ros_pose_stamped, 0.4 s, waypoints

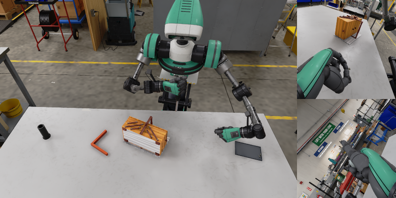R 441 87 431, -62 76 22, 79 60 13, 0, tips 68 94 80, 21 33 69, 5 30 60, -11 27 55, -27 34 66. L 460 302 104, -60 -49 -64, -64 77 1, 0, tips 18 -41 105, 20 -53 107, 7 -45 63, -11 -43 56, -22 -42 51. Base. Camera 1273 101 1053, -70 -19 -69, -26 97 -1
right_pose: {position: {x: 0.4414, y: 0.0872, z: 0.4310}, orientation: {x: -0.229, y: -0.581, z: -0.383, w: 0.680}}
right_gripper: {position: 0.0000}
right_thumb: {thumb_x: 0.0676, thumb_y: 0.0944, thumb_z: 0.0795}
right_index: {index_x: 0.0212, index_y: 0.0329, index_z: 0.0687}
right_middle: {middle_x: 0.0047, middle_y: 0.0296, middle_z: 0.0596}
right_ring: {ring_x: -0.0113, ring_y: 0.0273, ring_z: 0.0551}
right_little: {little_x: -0.0269, little_y: 0.0343, little_z: 0.0665}
left_pose: {position: {x: 0.4601, y: 0.3024, z: 0.1036}, orientation: {x: 0.308, y: -0.851, z: 0.141, w: 0.402}}
left_gripper: {position: 0.0000}
left_thumb: {thumb_x: 0.0181, thumb_y: -0.0406, thumb_z: 0.1054}
left_index: {index_x: 0.0198, index_y: -0.0533, index_z: 0.1072}
left_middle: {middle_x: 0.0067, middle_y: -0.0449, middle_z: 0.0631}
left_ring: {ring_x: -0.0106, ring_y: -0.0432, ring_z: 0.0561}
left_little: {little_x: -0.0221, little_y: -0.0416, little_z: 0.0508}
base: {forward: 0.0000, left: 0.0000, turn_left: 0.000}

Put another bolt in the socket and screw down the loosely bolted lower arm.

right_pose: {position: {x: 0.4370, y: 0.0821, z: 0.4190}, orientation: {x: -0.193, y: -0.597, z: -0.336, w: 0.702}}
right_thumb: {thumb_x: 0.0644, thumb_y: 0.0957, thumb_z: 0.0795}
right_index: {index_x: 0.0213, index_y: 0.0338, index_z: 0.0655}
right_middle: {middle_x: 0.0047, middle_y: 0.0317, middle_z: 0.0582}
right_ring: {ring_x: -0.0113, ring_y: 0.0285, ring_z: 0.0525}
right_little: {little_x: -0.0270, little_y: 0.0355, little_z: 0.0627}
left_pose: {position: {x: 0.4696, y: 0.1680, z: 0.1331}, orientation: {x: 0.270, y: -0.739, z: 0.210, w: 0.581}}
left_thumb: {thumb_x: 0.0184, thumb_y: -0.0449, thumb_z: 0.1028}
left_index: {index_x: 0.0204, index_y: -0.0485, index_z: 0.1042}
left_middle: {middle_x: 0.0067, middle_y: -0.0449, middle_z: 0.0635}
left_ring: {ring_x: -0.0108, ring_y: -0.0434, ring_z: 0.0561}
left_little: {little_x: -0.0214, little_y: -0.0417, little_z: 0.0516}
base: {forward: 0.0001, left: 0.0000, turn_left: 0.000}
